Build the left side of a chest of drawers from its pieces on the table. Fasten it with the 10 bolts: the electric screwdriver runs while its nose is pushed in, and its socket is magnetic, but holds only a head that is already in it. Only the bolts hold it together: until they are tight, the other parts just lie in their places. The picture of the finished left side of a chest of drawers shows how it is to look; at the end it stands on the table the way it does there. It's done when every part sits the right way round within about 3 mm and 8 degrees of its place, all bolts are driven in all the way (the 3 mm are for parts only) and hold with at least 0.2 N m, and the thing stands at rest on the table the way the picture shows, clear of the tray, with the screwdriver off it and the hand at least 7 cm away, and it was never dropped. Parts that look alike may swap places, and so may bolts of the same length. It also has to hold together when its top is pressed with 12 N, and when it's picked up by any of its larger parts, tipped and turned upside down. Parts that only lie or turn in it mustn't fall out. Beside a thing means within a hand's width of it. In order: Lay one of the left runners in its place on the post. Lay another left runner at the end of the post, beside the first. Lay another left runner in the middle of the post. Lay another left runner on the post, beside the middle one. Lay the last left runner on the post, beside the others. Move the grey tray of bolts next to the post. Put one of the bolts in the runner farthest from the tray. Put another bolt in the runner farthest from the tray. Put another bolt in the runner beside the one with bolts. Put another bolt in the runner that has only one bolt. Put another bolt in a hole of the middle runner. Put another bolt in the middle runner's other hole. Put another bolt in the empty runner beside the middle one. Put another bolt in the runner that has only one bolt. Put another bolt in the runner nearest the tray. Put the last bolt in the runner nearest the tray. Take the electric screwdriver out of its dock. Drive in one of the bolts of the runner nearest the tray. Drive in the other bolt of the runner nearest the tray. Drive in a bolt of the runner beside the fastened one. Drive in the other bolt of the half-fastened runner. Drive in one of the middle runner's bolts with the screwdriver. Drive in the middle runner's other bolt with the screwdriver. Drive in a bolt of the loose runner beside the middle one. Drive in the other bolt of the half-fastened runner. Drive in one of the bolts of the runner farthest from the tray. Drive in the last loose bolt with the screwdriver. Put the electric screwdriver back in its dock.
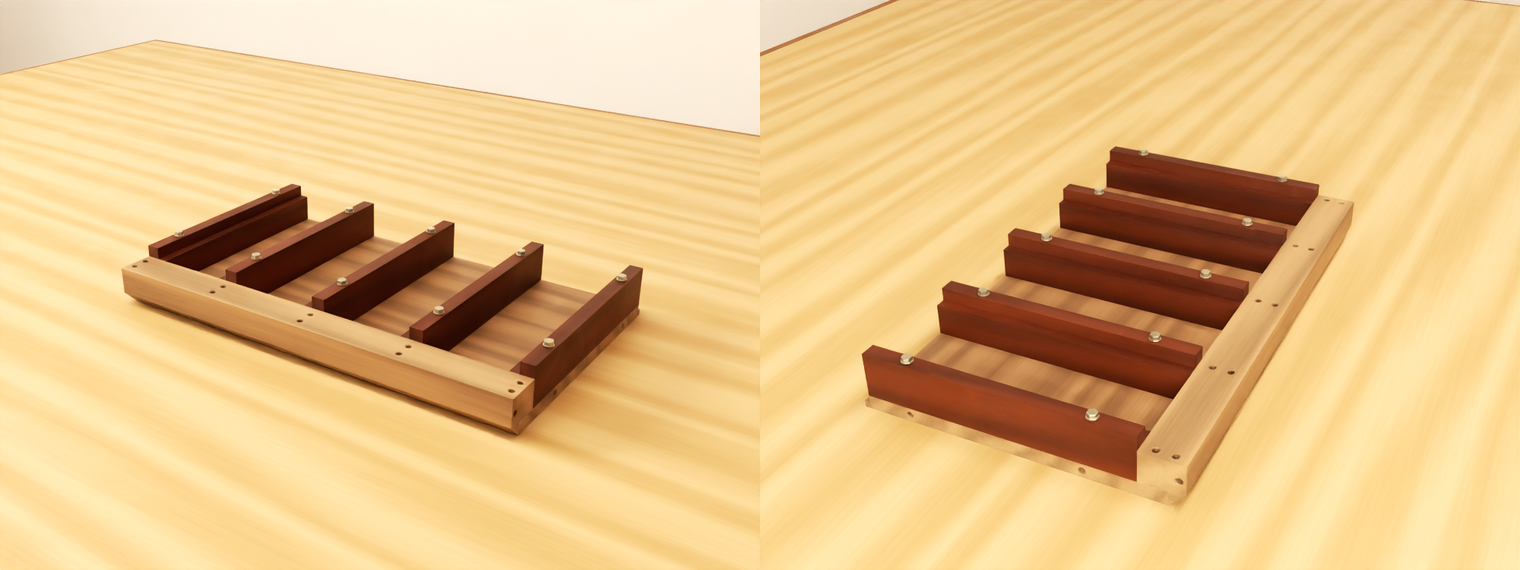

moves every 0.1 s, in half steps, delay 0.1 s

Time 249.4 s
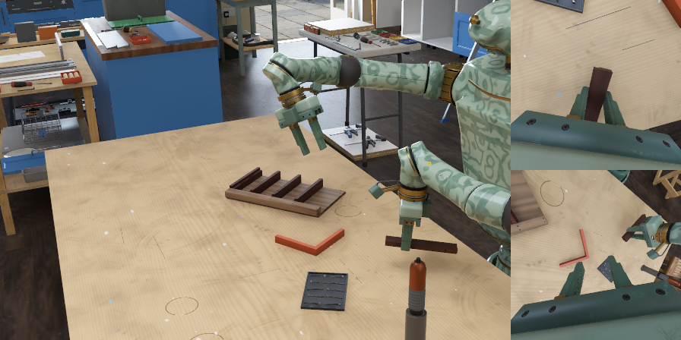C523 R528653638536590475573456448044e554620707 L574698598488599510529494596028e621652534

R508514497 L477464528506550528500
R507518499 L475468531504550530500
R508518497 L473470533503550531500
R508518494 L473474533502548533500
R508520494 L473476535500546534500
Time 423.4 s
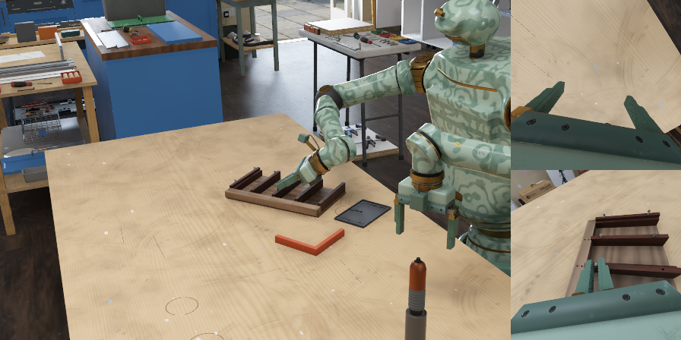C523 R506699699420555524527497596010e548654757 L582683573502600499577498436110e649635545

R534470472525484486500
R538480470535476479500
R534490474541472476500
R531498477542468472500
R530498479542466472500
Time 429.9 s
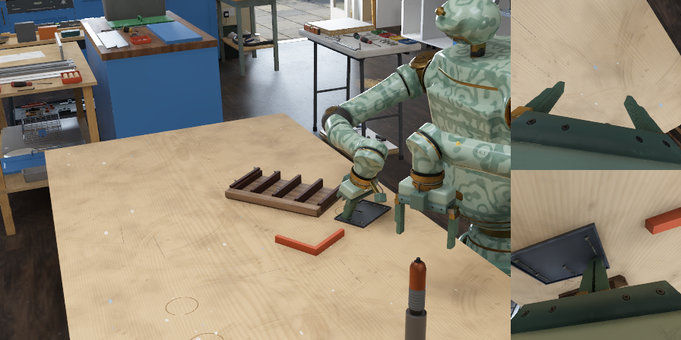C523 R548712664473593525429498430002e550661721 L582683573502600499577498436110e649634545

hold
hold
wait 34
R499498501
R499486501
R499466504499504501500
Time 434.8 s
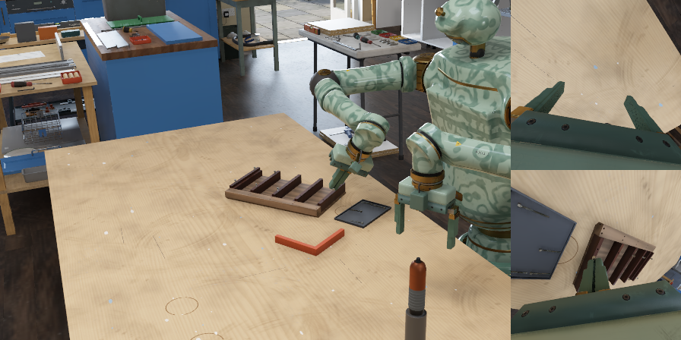C523 R540694681450582526414449494002e542634732 L582683573502600500577498436110e649634545

R482490535473542530500
R482490535473540530500
R480492534473538530500
R480492534472538531500
R482492535469538531500
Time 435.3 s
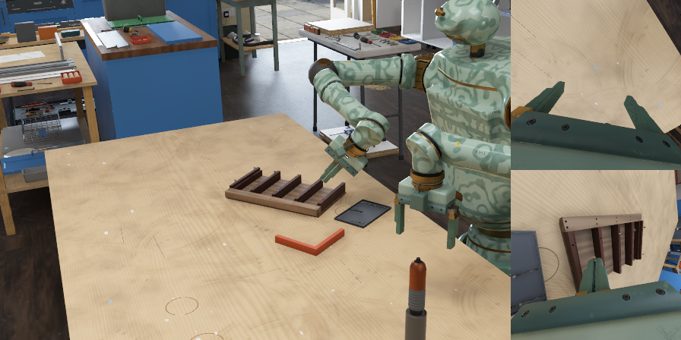C523 R535692692436572527441432542002e542627737 L582683573502600500577498436110e649634545

R482494535468536530500
R480494534466534531500
R480494534466534531500
R482494535465532530500e502500527
R480496537462532530500
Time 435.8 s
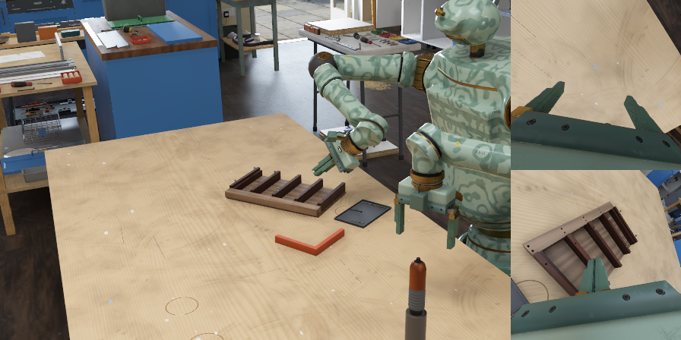C523 R531691700427563527474438574002e543625744 L582683573502600500577498436110e649635545

R480496537462530530500e504510533
R482494535462528530500
R483496537459528530500
R480498537459526530500
R480498537458524528500
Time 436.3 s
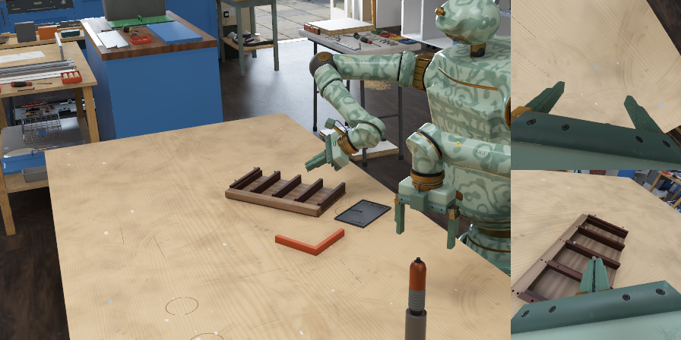C523 R526691710418551526510468594002e544627753 L582683573502600500577498436110e649634545

R479500544459522527500
R473506552463520526500e519530566
R473514552473514518500e524540572
R480524540486506509500e523540556
R492528523496502504500e516536532
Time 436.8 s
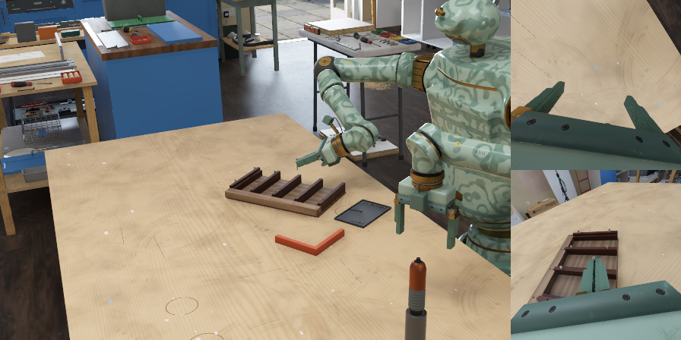C523 R519695723413543526528499596002e549635769 L582683573502600499577498436110e649635545

R497528508
R501522501e504522504
hold
hold
hold
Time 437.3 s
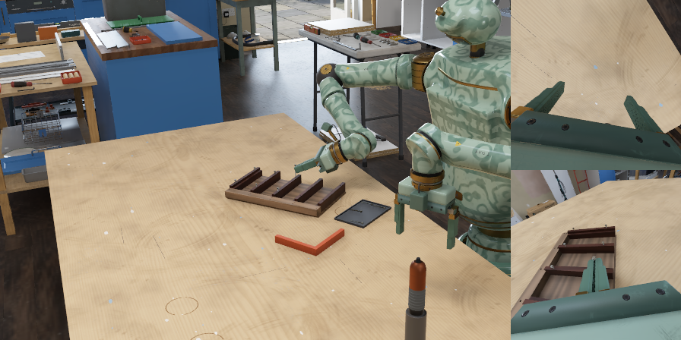C523 R519699723413542526528499596002e550640770 L582683573502600499577498436110e649634545

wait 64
R501502501
R500504503
R500504503
R501504501
R503504500
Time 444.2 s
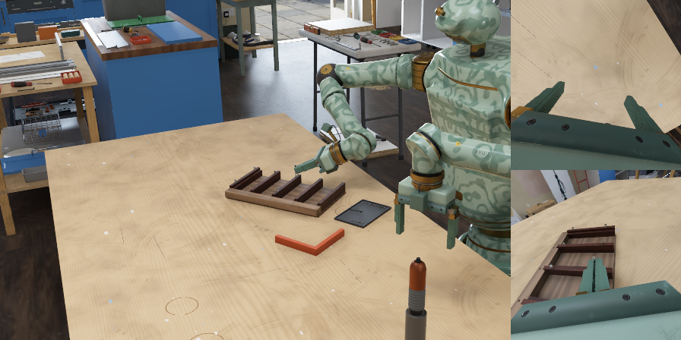C523 R519700723413542526528499596002e550640770 L582683573502600499577498436110e649634545

R500504500
R500504500
hold
R501502499
R500504500
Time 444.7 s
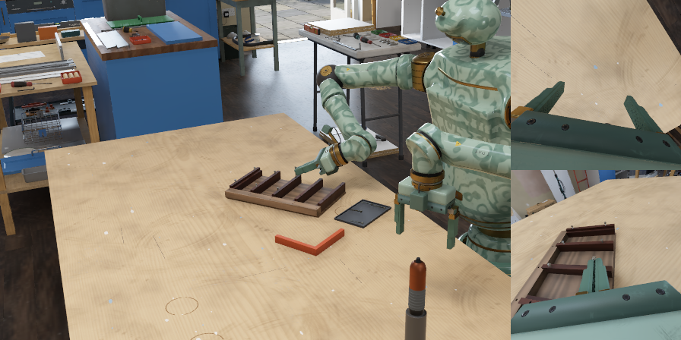C523 R519701723413542526528499596002e550641770 L582683573502600499577498436110e649634545

R500504500
R501504501e504510507
R503506500
R501506501e504516507
R500504500
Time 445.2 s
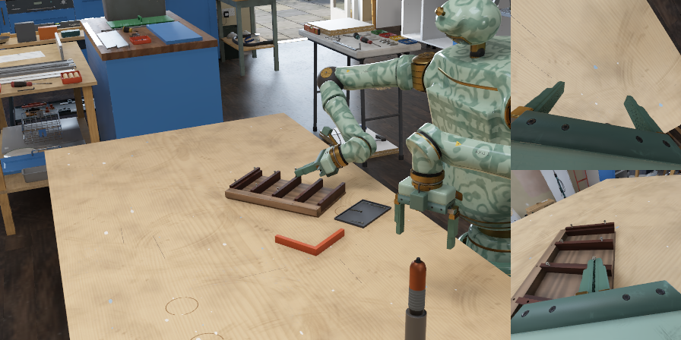C523 R520703723413542526528499596002e551644770 L582683573502600499577498436110e649634545

hold
hold
hold
hold
hold
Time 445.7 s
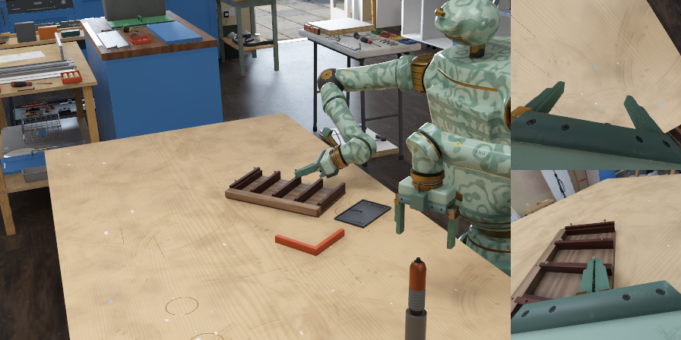C523 R519703723413542526528499596002e551644771 L582683573502600499577498436110e649635545

hold
hold
hold
hold
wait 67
R500498500500500500515
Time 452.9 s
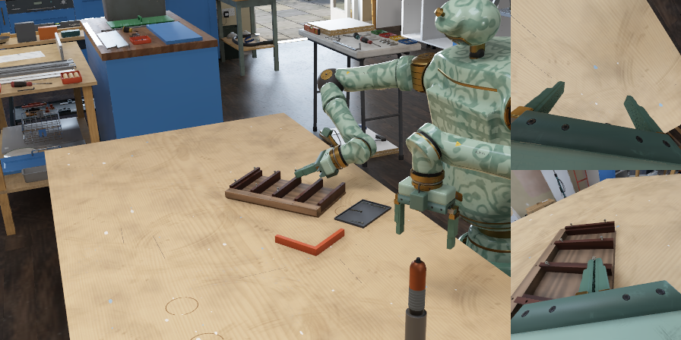C523 R519703723413542526528499596002e551644771 L582683573502600499577498436110e649635545

R500498500500500500508
hold
hold
R501496501
R503484500
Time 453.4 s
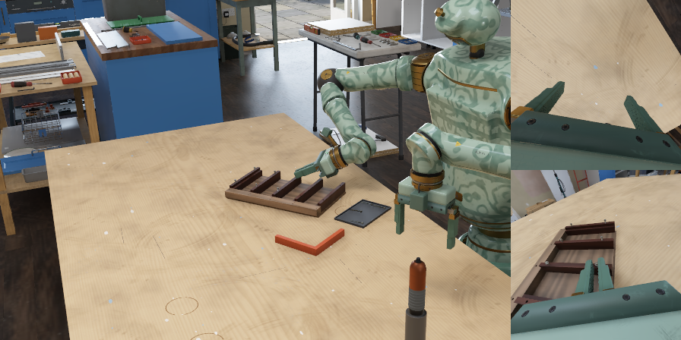C523 R519703723413542526528499596010e551644771 L582683573502600499577498436110e649635545

R506470494501498499500
R518466479513494493500
R530470465527488487500
R532480462538482479500
R530490465544476476500
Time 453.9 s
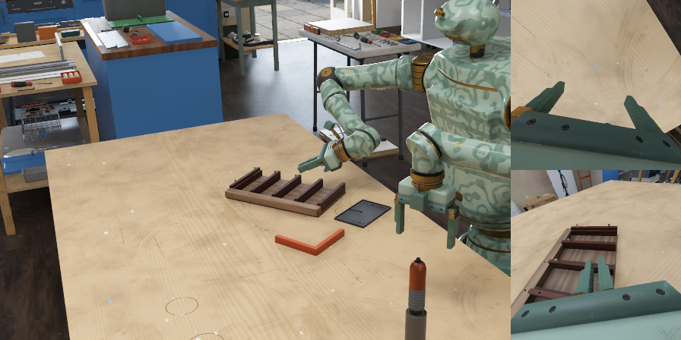C523 R524696718415545526521485597010e549642766 L582683573502600499577498436110e649635545

R527496470547474476500
R525500472547474473500
R524500473547472473500
R524502473544472473500e487470453
R524500473544470473500e487464451
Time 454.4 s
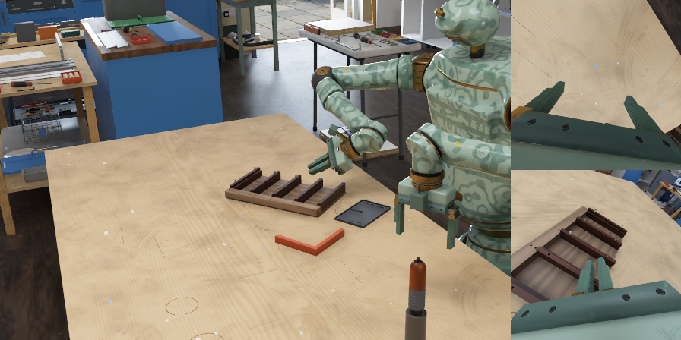C523 R530695710420554527489444582010e544637755 L582683573502600499577498436110e649634545

R525500472542470472500
R525502472541468473500
R524500473539468472500e494480463
R525502474539466472500
R525502472538464473500
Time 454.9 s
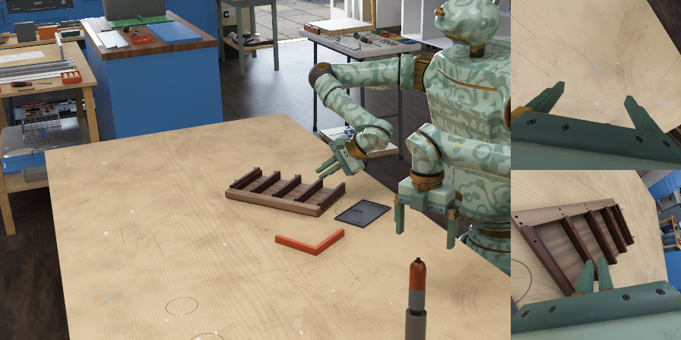C523 R536694702428564527449425542010e542632744 L582683573502600499577498436110e649634545

R525504472537464472500
R525502472537464472500
R525502472537462472500e500492469
R525504472534460472500
R524504473532460473500
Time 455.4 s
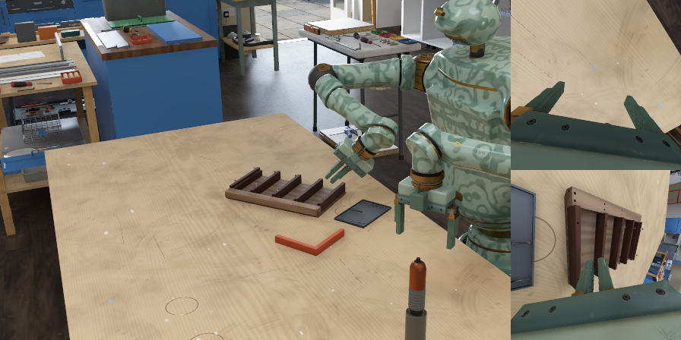C523 R541695694436572527425433500010e542632736 L582683573502600499577498436110e649634545

R525506474531460472500
R524506473531458472500
R525506472531458472500e500510477
R524506473530456470500e501506476
R525508472527456470500
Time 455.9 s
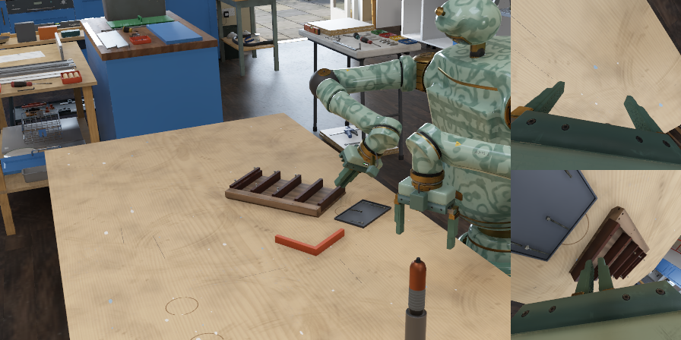C523 R548697686446580527420462453010e542635730 L582683573502600499577498436110e649634545

R527512473525456472500
R530516470524456473500
R532526465521460476500
R531534463517466480500
R521536476510480487500
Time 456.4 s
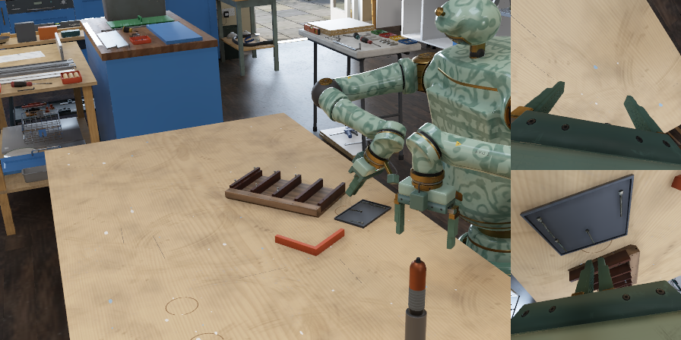C523 R556703675457586526442496418010e544645722 L582683573502600499577498436110e649634545

R510530490
R503516497
hold
R501500501
R501500501
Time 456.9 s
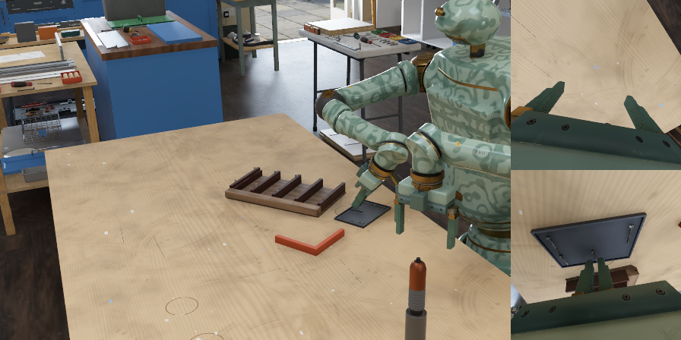C523 R557708674458587526445499417010e545649721 L582683573502600499577498436110e649634545

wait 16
R500504500
R500514500
R501518501500498500500
R501516501
R500512500
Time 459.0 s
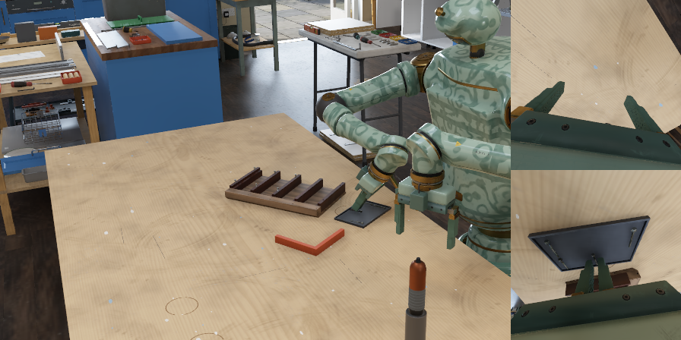C523 R557711674458587526445499416010e546652722 L582683573502600499577498436110e649634545

hold
R500502500
R500502500500500500490
hold
hold
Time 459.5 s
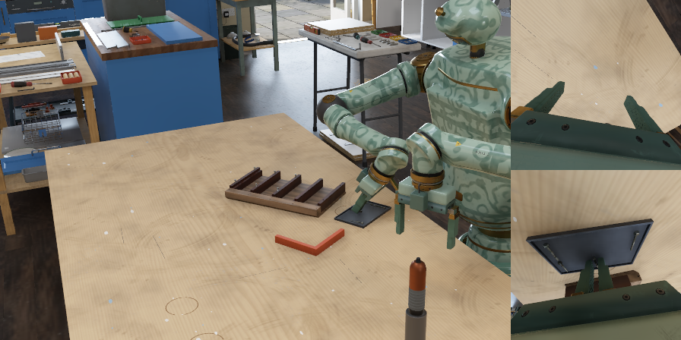C523 R557711674458587526445499416002e546653722 L582683573502600499577498436110e649634545

hold
hold
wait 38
R501492501
R500476503
R494458503492508506500e490464504
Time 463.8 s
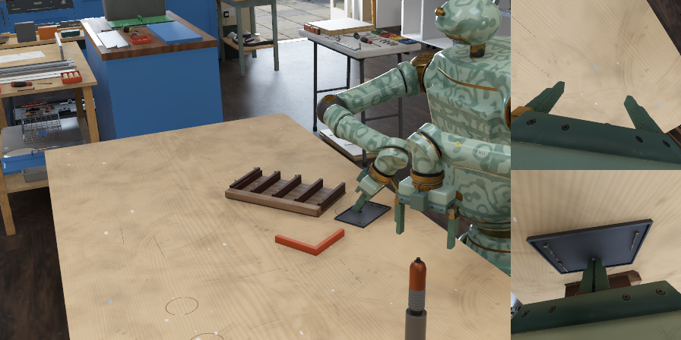C523 R557710674458587526445499416002e546650722 L582683573502600499577498436110e649634545

R490446504483522514500
R487450504475532520500
R483460503469538523500
R480472506465540524500
R477476509463540523500e496480524
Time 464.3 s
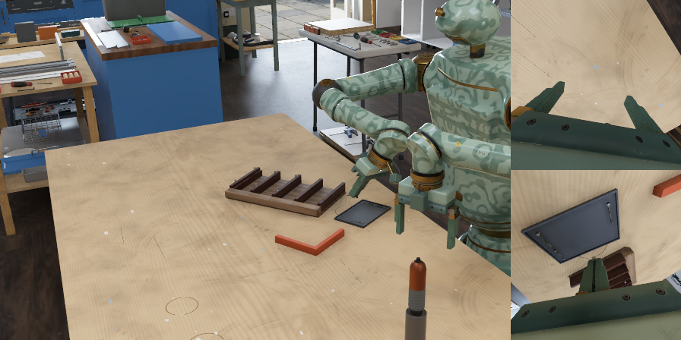C523 R553698675450585519429473436002e543638725 L582683573502600499577498436110e649634545

R477478509462540521500
R475482509460540520500
R475484509460538520500
R473486510459536519500
R475488511458536517500
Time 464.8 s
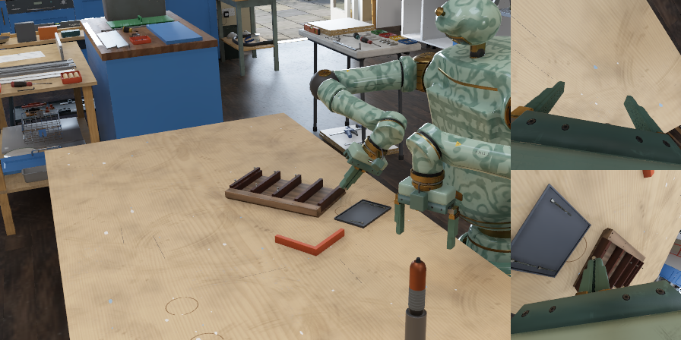C523 R547693678440579509421442480002e542635733 L582683573502600500577498436110e649634545

R473490510456536516500
R473490510456536516500
R472492511456536513500e502518541
R472492511455534511500
R470494510452532511500
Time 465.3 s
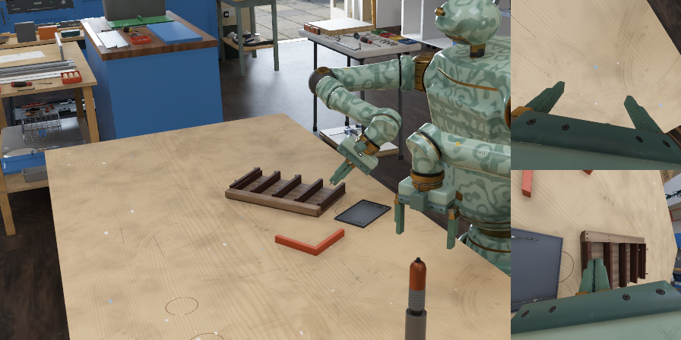C523 R539691682430572499433435537002e542638744 L582683573502600500577498436110e649635545

R470494510451532510500
R472496511451532510500
R472496511451530507500
R472494511449528506500
R472496511449528506500
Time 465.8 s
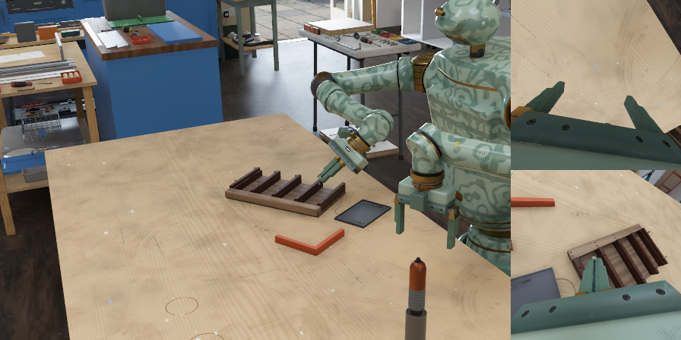C523 R532691685424564490452455576002e546644757 L582683573502600500577498436110e649634545

R473496510448528504500
R466500514449526503500
R459506519451522502500
R462518519465516502500
R473530513484506501500
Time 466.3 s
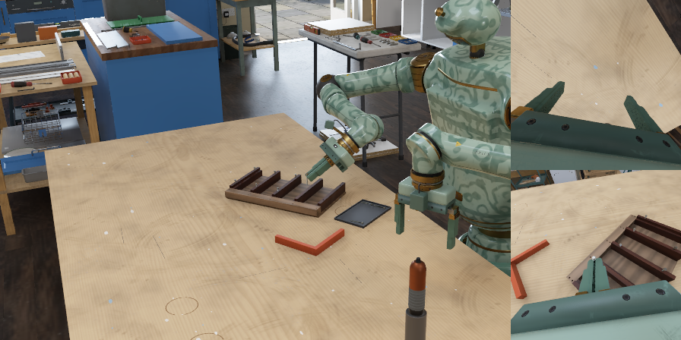C523 R523692689419555481474495597002e551649769 L582683573502600500577498436110e649634545

R486534509
R496530504500500500500
R501518501
hold
hold
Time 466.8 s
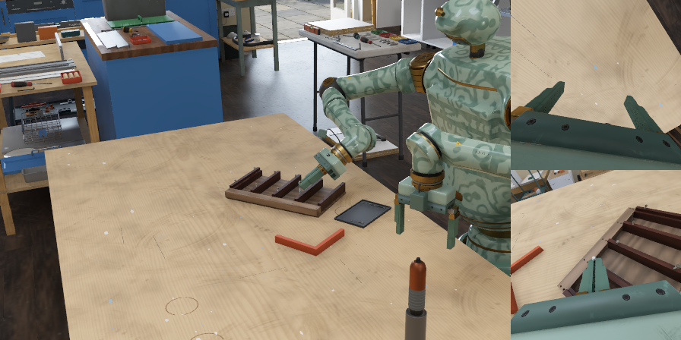C523 R521699690418554480476499597002e552652770 L582683573502600499577498436110e649634545

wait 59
R500500500
R500502503
R500504503
R500504503
R500504500
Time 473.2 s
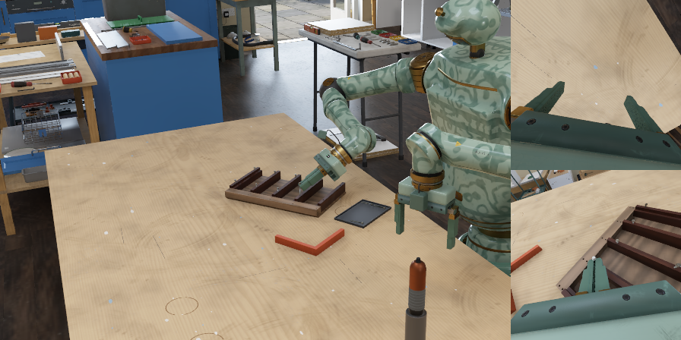C523 R521700691418555481476499597002e552652770 L582683573502600499577498436110e649634545

hold
R501502499
hold
R501504501
hold
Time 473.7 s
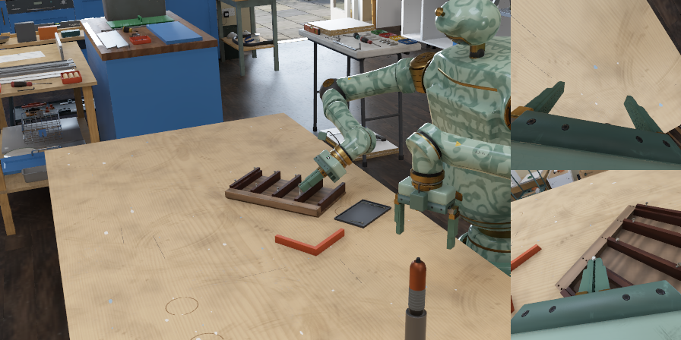C523 R521701691418554481476499597002e553653770 L582683573502600499577498436110e649634545

R503504500
R503504500
R500504500
R500506500
R501508501
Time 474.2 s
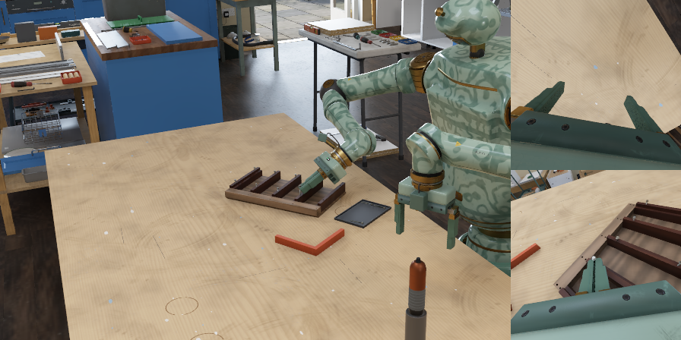C523 R521702691418555481476499597002e553653769 L582683573502600499577498436110e649634545

R501504501
hold
hold
hold
hold
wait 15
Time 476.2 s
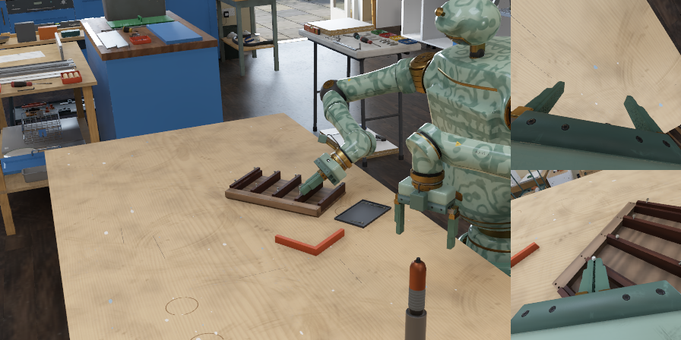C523 R521703691418554481476499597002e553654769 L582683573502600499577498436110e649634545

hold
hold
hold
hold
hold
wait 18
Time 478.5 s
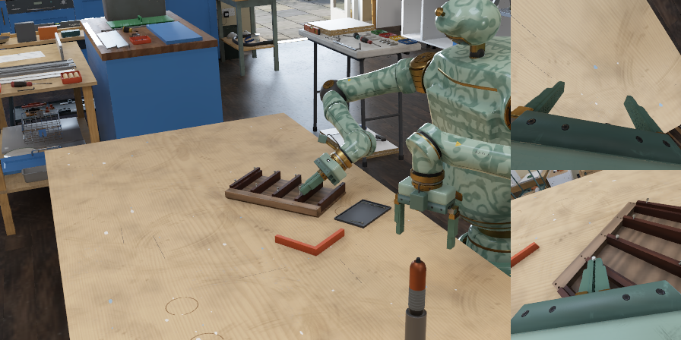C523 R521703691418554481476499597002e553654769 L582683573502600499577498436110e649634545

hold
hold
hold
hold
hold
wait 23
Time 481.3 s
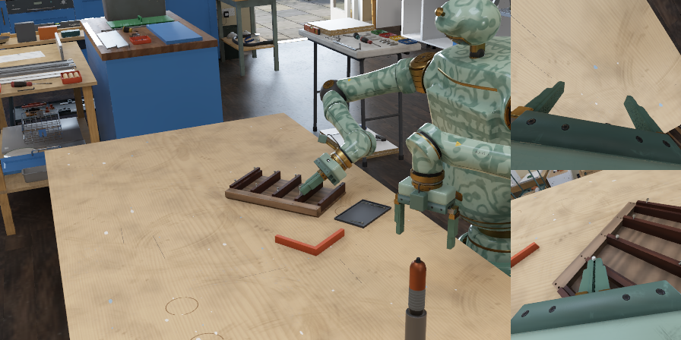C523 R521703691418554481476499597002e553654769 L582683573502600499577498436110e649634545

hold
hold
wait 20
R500498500499500499514
R500498500499500499508
hold
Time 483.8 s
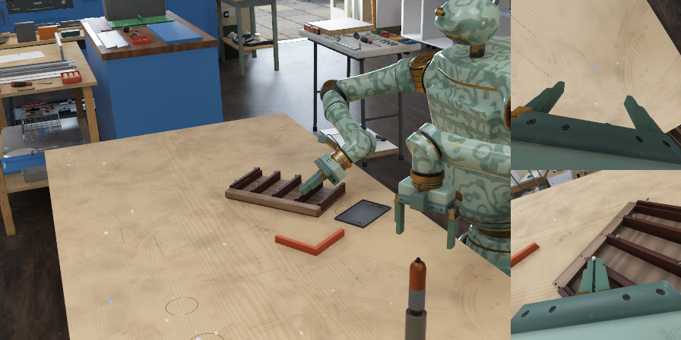C523 R521703691419555480476499597016e553653770 L582683573502600499577498436110e649634545

R501500501
R501496501e497494497
R503484500
R507470493500502500500
R520464480500506497500
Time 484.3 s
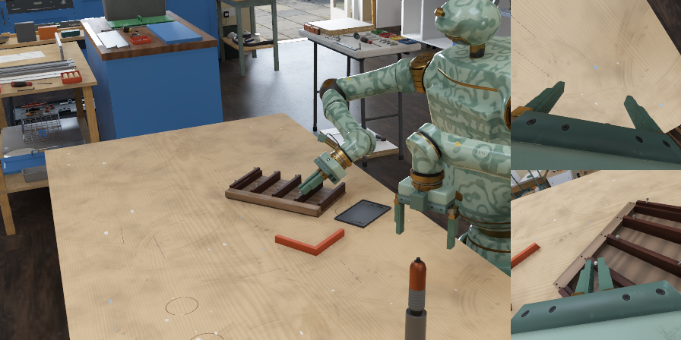C523 R521700690419555481476499597010e552652769 L582683573502600499577498436110e649635545

R537470466499516493500
R551482455497532486500
R561492447497544480500e484550371
R565500443499548479500e480510353
R566504439499548482500e471436339
